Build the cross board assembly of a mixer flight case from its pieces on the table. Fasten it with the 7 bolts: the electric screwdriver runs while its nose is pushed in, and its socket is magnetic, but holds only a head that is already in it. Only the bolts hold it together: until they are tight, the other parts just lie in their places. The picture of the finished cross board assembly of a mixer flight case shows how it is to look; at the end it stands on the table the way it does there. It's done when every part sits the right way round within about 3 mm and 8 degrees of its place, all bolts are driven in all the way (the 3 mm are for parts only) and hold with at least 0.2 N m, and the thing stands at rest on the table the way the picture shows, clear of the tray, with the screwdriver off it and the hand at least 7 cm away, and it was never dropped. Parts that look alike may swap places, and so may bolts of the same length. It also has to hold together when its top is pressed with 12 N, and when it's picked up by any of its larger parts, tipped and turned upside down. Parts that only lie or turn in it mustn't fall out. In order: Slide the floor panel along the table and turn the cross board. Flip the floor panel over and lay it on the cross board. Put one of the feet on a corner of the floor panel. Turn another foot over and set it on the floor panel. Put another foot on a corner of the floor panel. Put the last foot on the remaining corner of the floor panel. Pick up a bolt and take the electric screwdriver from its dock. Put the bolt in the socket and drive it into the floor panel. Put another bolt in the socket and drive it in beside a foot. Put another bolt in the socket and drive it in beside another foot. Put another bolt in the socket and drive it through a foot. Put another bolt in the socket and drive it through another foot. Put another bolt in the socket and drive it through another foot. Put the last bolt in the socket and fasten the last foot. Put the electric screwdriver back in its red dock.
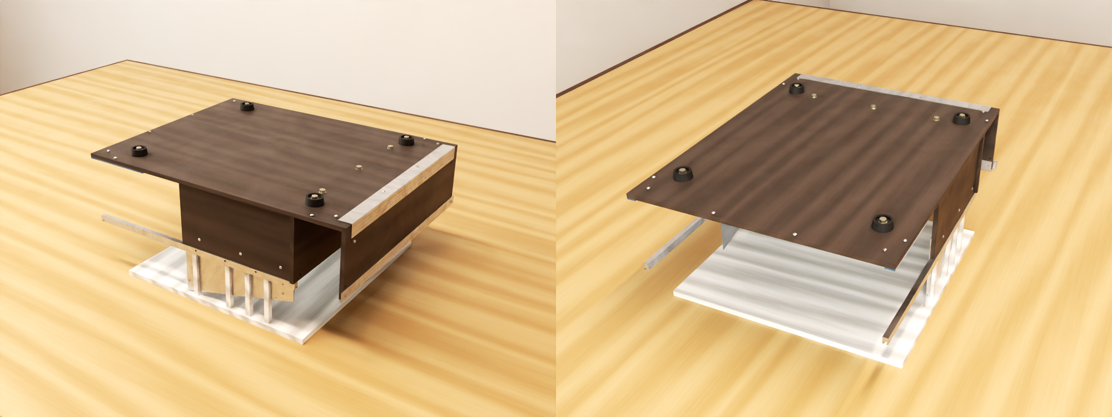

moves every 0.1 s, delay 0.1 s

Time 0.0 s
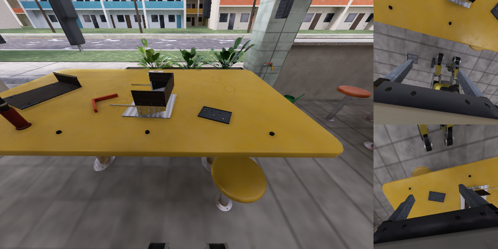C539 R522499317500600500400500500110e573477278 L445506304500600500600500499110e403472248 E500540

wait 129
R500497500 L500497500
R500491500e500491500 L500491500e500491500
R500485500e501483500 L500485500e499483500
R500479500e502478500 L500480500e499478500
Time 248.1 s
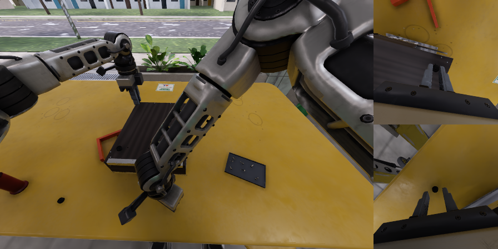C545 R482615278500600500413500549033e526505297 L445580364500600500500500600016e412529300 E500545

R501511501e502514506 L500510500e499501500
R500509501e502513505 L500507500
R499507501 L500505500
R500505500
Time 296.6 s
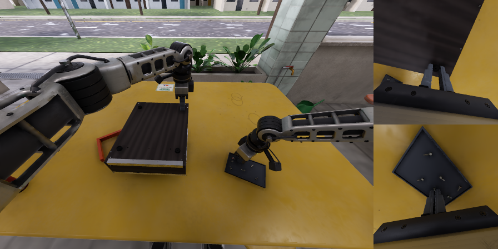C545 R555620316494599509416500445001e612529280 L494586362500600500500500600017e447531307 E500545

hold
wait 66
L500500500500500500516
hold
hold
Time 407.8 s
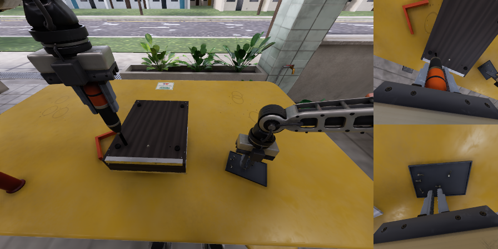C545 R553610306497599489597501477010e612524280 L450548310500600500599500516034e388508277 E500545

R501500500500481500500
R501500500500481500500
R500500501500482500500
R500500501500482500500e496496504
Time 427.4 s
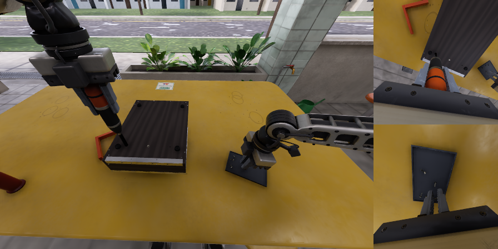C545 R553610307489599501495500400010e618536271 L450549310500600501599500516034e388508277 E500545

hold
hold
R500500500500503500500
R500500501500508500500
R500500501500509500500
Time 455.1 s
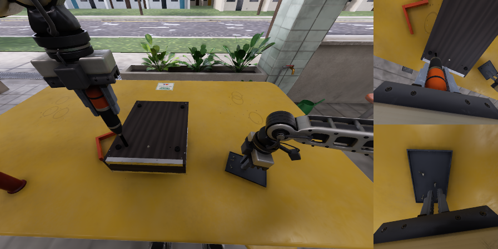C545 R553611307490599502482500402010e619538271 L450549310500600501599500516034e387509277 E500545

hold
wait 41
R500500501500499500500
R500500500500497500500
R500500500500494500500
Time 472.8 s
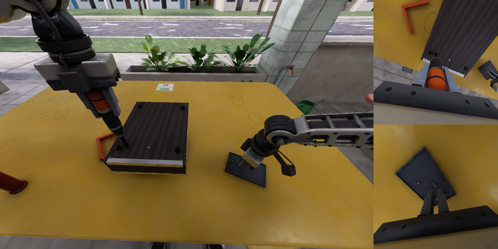C545 R553613308492599508427500431010e617529275 L450551310500600501599500516034e387510277 E500545

R500500501500502500500
R500500500500505500500
R500500500500509500500
R500500500500512500500
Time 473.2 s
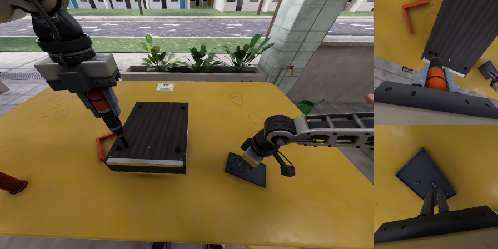C545 R553613308493599508424500435010e616529275 L450551310500600501599500516034e387510277 E500545

R500500501500515500500
R500500501500517500500
R500500500500518500500
R500500500500518500500
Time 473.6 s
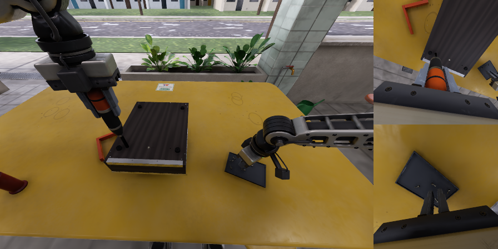C545 R553612308495599509411500455010e616530275 L450551310500600501599500516034e387510277 E500545

R500500500500519500500
R500500501500519500500
R500500501500518500500e497499504
R501500500500518500500
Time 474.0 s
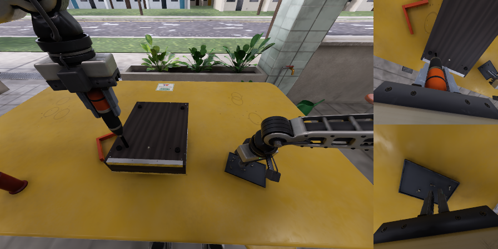C545 R553612308498599511402500481010e616531275 L450551310500600501599500516034e387510277 E500545

R501500500500519500500
R500500500500519500500
R500500500500519500500
R500500500500519500500
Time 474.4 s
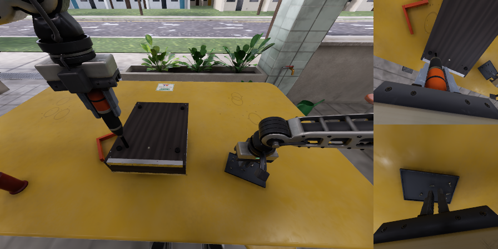C545 R554613308501599511400500509010e615531277 L450551310500600501599500516034e387510277 E500545

R500500500500518500500
R500500500500518500500
R500500500499519500500
R500500500500519500500
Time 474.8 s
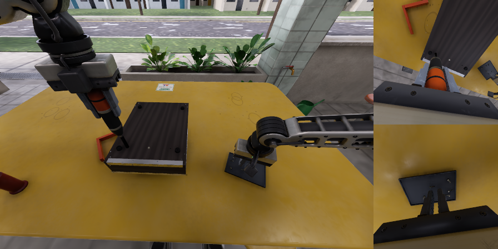C545 R554613308504599510407500537010e614532278 L450551310500600501599500516034e387510277 E500545

R501500500500518500500e498499503
R501501500500518500500
R500500500500519500500
R500500500500519500500
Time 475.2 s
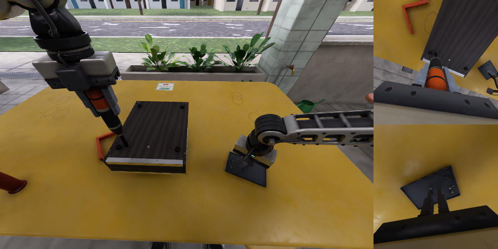C545 R554612308506599508421500561010e613531279 L450550310500600501599500516034e387509277 E500545

R501500500500519500500
R501500500500519500500
R500500499500518500500
R500500499500518500500
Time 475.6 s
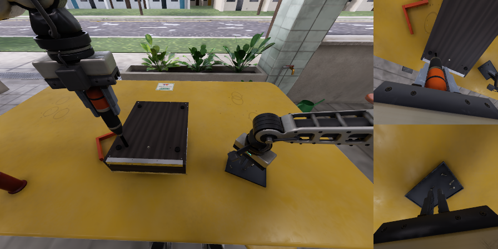C545 R554612308509599506441500581010e613533279 L450550310500600501599500516034e387509277 E500545

R501500500500519500500
R501500500500519500500
R500500499500518500500
R500500499500518500500
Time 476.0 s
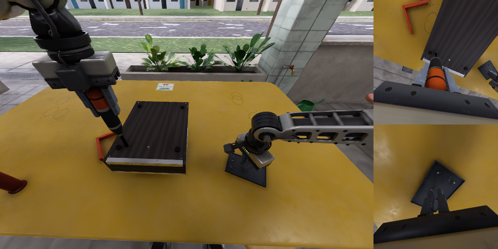C545 R554611307510599504466500594010e612534280 L450550310500600501599500516034e387509277 E500545

R500500500500519500500e498499502
R500500500500519500500
R499501500500518500500
R500501499500518500500
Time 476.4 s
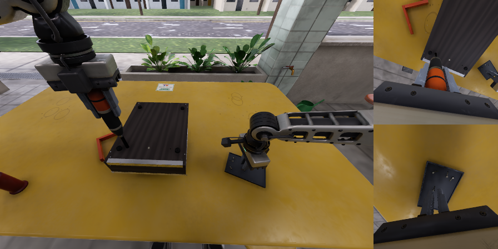C545 R554613307511599501494500600010e612535281 L450551310500600501599500516034e387510277 E500545

R500500500500519500500
R500500499500519500500
R499500499500518500500
R499500499500518500500
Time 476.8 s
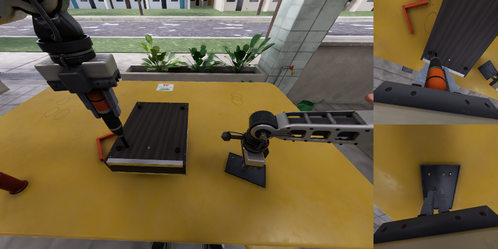C545 R554613307510599498522500598010e612536281 L450551310500600501599500516034e387510277 E500545

R500500500500519500500
R500500500500519500500
R500500500500519500500e500498500
R499500500500518500500
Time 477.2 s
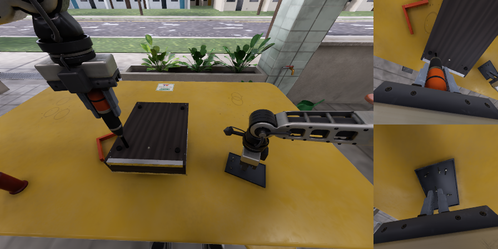C545 R554613307509599495548500588010e612537280 L450551310500600501599500516034e387510277 E500545

R499500500500518500500
R500500499500519500500
R500500499500519500500
R500500500500518500500
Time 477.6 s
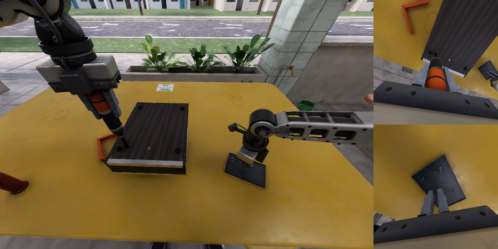C545 R554613306508599492571500570010e612538280 L450552310500600500599500516034e387510277 E500545

R500500500500518500500
R499500500500519500500
R499500500500519500500
R500501500500518500500
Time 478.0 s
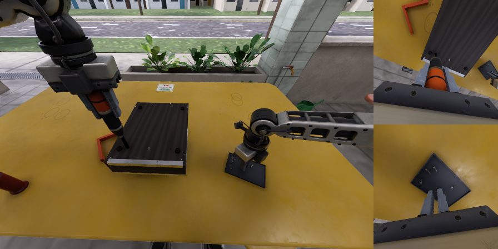C545 R554613306505599490588500548010e612538279 L450552310500600501599500516034e387510277 E500545

R500501500500518500500
R500500500500519500500
R500500500500519500500e502498498
R499500500500518500500
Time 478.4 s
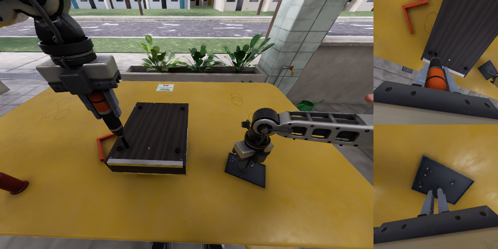C545 R554613306502599489598500521010e613539278 L450552310500600501599500516034e387510277 E500545

R499500500500518500500
R499500500500519500500
R500500500500519500500
R500500500500518500500
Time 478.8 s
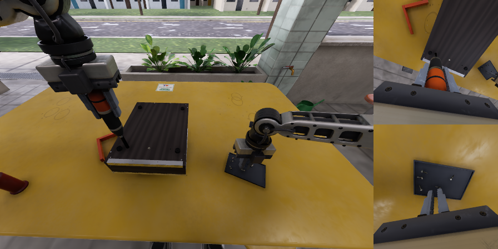C545 R553613306499599489600500493010e614539277 L450552310500600501599500516034e387510277 E500545

R499501500500518500500
R499500501500519500500
R499500501500519500500
R499500500500518500500
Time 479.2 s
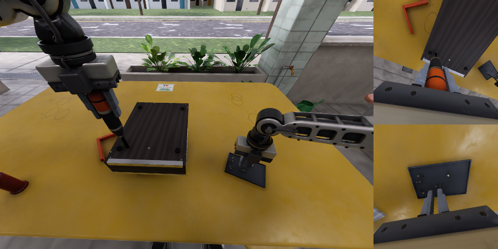C545 R553613306496599490594500466010e615540276 L450552310500600500599500516034e387510277 E500545

R499500500500518500500
R499500500500519500500
R500500500500519500500e502498498
R500500500500518500500
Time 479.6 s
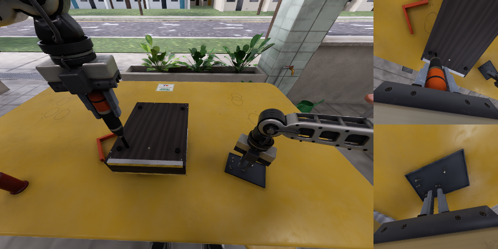C545 R553613306494599491581500441010e616540275 L450552310500600501599500516034e387510277 E500545

R500500500500518500500
R499500501500519500500
R499501501500519500500
R499501501500519500500
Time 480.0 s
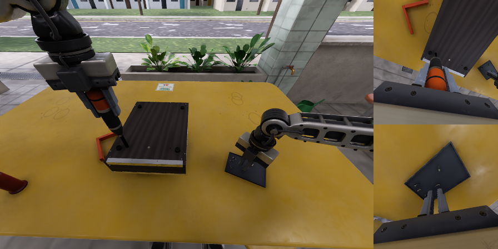C545 R553612306492599493561500421010e617539273 L450551310500600501599500516034e387510277 E500545

R500500501500518500500
R500500501500518500500
R500500500500519500500
R499500500500519500500
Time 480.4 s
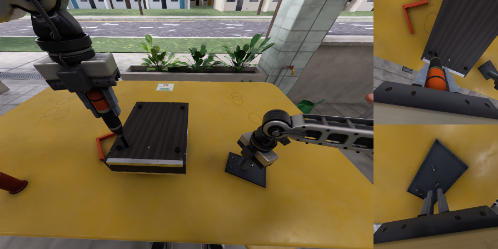C545 R553612307490599495540500408010e617540272 L450551310500600501599500516034e387510277 E500545

R499500501500518500500
R500500502500518500500
R501500501500519500500e501497498
R500500500500518500500
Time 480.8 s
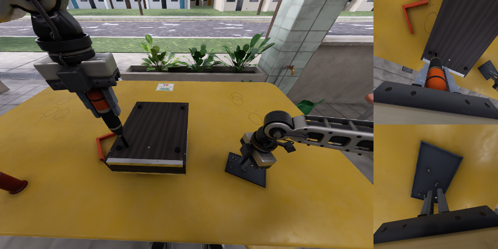C545 R553612307489599499509500400010e618540271 L450551310500600501599500516034e387510277 E500545

R500501500500512500500
R500501500
hold
hold
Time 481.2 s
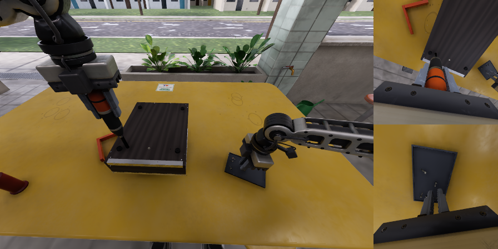C545 R553613307489599500495500400010e618541271 L450552310500600500599500516034e387510277 E500545

hold
R500500500500502500500
R500500500500507500500
R500500500500509500500
R500501500500508500500
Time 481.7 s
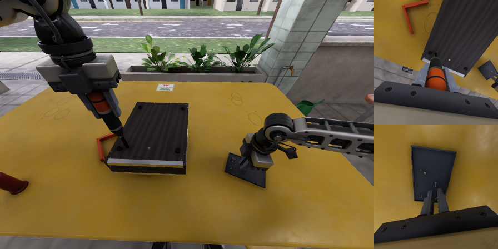C545 R553613307489599501493500400010e618541270 L450552310500600501599500516034e387510277 E500545

R500501500500506500500
hold
hold
hold
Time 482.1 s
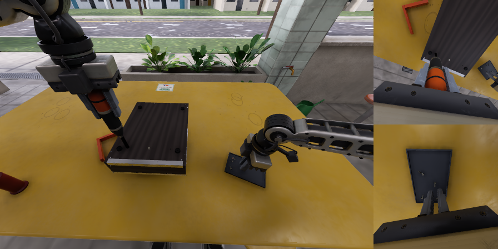C545 R553613307489599502482500402010e618541270 L450552310500600501599500516034e387510277 E500545

hold
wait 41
R500500500500497500500
R500500500500494500500
R500500500500491500500
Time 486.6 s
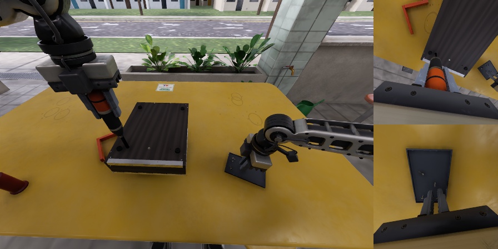C545 R553613307489599502483500401010e618541270 L450552310500600501599500516034e387510277 E500545

R500500500500487500500
R500499500500484500500
R500499500500483500500
R500500500500482500500
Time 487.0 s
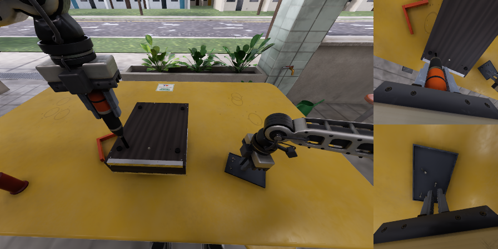C545 R553613307489599500502500400010e618541270 L450552310500600501599500516034e387510277 E500545

R500500500500481500500
R500500500500481500500
R500500500500481500500
R500500500500481500500e498496504
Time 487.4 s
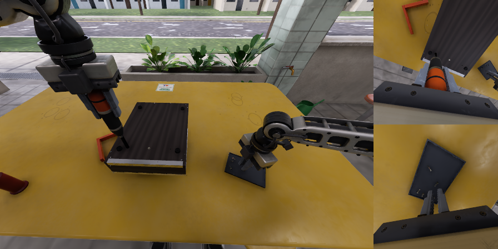C545 R553613307489599497529500404010e618541271 L450552310500600501599500516034e387510277 E500545

R501500500500482500500
R501501500500482500500
R500501500500481500500
R500500500500481500500
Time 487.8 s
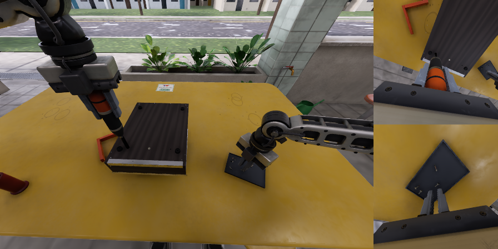C545 R553614307491599494555500416010e617540273 L450552310500600501599500516034e387510277 E500545

R500500499500482500500
R500500499500482499500
R500500500500481499500
R501500501500481500500
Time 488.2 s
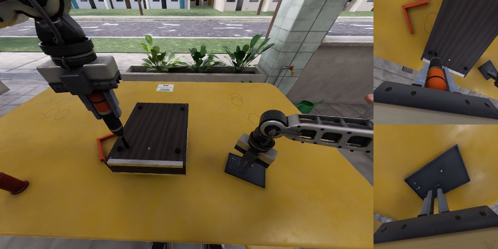C545 R553614306493599492576500435010e616540274 L450552310500600501599500516034e387510277 E500545

R501500500500482500500
R501500500500482500500
R500500500500481500500
R500500500500481500500
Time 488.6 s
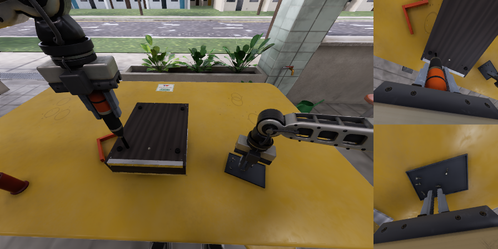C545 R553613306496599490591500458010e615540275 L450552310500600501599500516034e387510277 E500545

R501500500500481500500e498496504
R501500500500482500500
R500500500500482500500
R500500500500481500500
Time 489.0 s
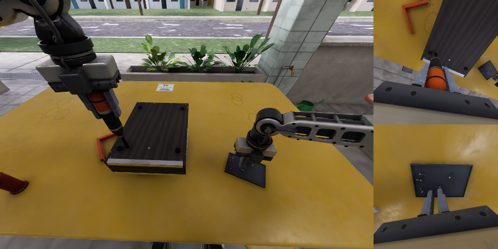C545 R553613306498599490599500486010e614539277 L450552310500600501599500516034e387510277 E500545

R500500500500481500500
R500500501500482500500
R500500501500482500500
R501500501500481500500
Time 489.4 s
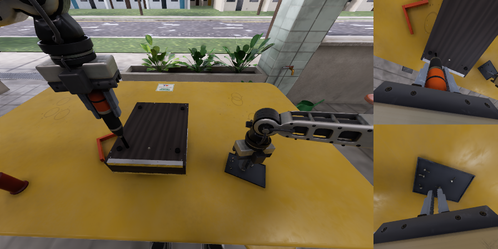C545 R553613306501599489599500514010e613539278 L450552310500600501599500516034e387510277 E500545

R501500500500481500500
R500500500500481500500
R500500501500482500500
R501500501500482500500
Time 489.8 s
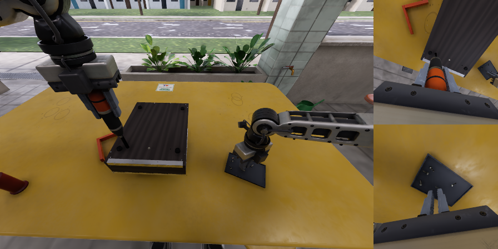C545 R554613306504599490591500541010e613539279 L450552310500600501599500516034e387510277 E500545

R501501500500481500500
R500501500500481500500e498496503
R500500501500482500500
R500499501500482500500
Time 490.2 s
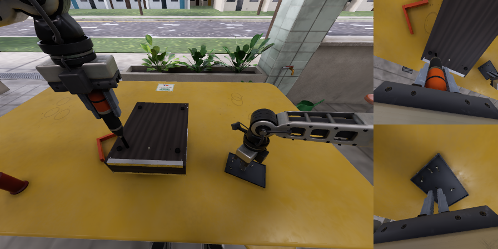C545 R554613306507599492576500565010e612538280 L450552310500600501599500516034e387510277 E500545

R500500500500481500500
R500500500500481500500
R500500501500481500500
R500500501500482500500
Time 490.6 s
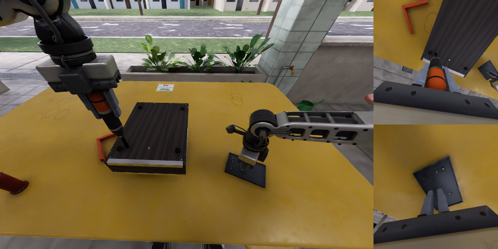C545 R554613307509599494555500584010e612537280 L450552310500600501599500516034e387510277 E500545

R500500501500482500500
R501500501500481500500
R501501501500481500500
R501501500500482500500
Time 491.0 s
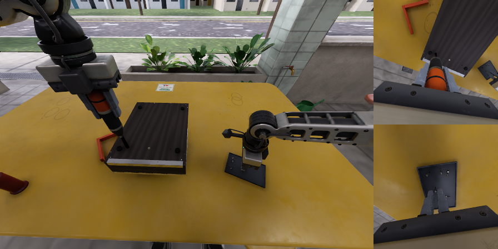C545 R554613307510599497529500596010e612537280 L450552310500600501599500516034e387510277 E500545

R500500500500482500500
R500499501500481500500
R499500501500481500500e499495502
R500500501500482500500
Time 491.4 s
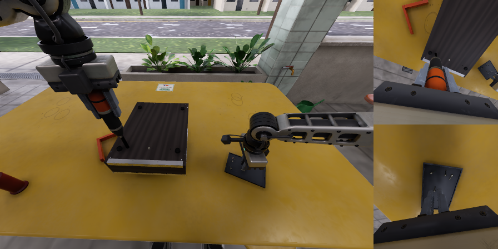C545 R554613307510599500501500600010e612536280 L450552310500600501599500516034e387510277 E500545

R500500500500482500500
R500500500500481500500
R500500501500481500500
R500500501500482500500
